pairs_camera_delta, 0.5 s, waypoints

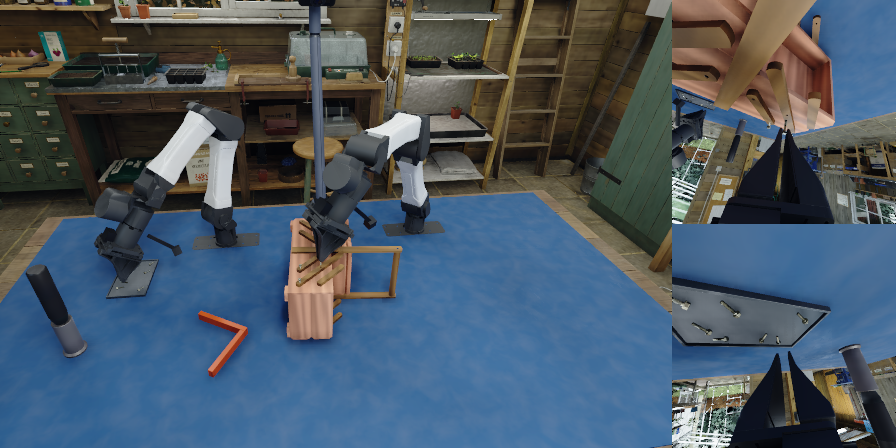R -548 135 1046, -52 85 9, 60 45 -66, 12. L -30 70 895, -57 81 16, 52 50 -69, 6. Camera 744, 2 -83 -55

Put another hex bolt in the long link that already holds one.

R: position x=-7 y=+10 z=+6 rotation rx=-0.5 ry=+0.5 rz=+1.3 | L: rotation rx=+0.1 ry=+0.0 rz=+0.0 grip=-6
